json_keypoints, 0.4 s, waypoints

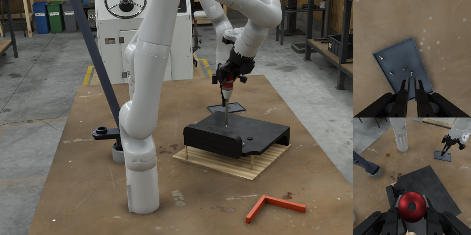R 361 -76 307, -27 54 -80, 90 45 0, 37. L 423 387 47, 0 -1 -100, -17 -99 1, 10. Camera 100 -1606 814, 5 92 -38, 100 -7 -4
{"right": {"points": [393.7, -140.8, 402.3, 335.4, -88.7, 306.9, 386.6, -63.2, 306.6]}, "left": {"points": [423.2, 387.8, 166.8, 420.1, 372.3, 46.9, 425.3, 401.8, 46.7]}}

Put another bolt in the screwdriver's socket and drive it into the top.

{"right": {"points": [388.4, -144.4, 374.9, 334.4, -95.0, 276.9, 376.1, -72.4, 276.7]}, "left": {"points": [423.0, 388.3, 163.6, 420.3, 373.1, 43.6, 425.6, 402.7, 43.5]}}
